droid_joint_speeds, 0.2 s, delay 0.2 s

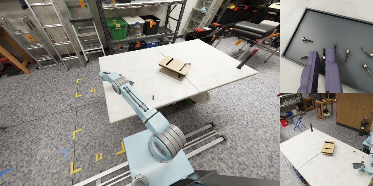R joints -19 81 2 37 -87 124 -88, 684 86 21, -24 -78 -57, -96 29 0, 10. Torso joints 474. Base. Camera 11 159 696, 59 -21 -78, -34 -94 0

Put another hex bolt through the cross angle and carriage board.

[0.00, 0.01, 0.00, -0.01, 0.00, 0.00, 0.00, 0.86, 0.000, 0.000, 0.000, 0.00]
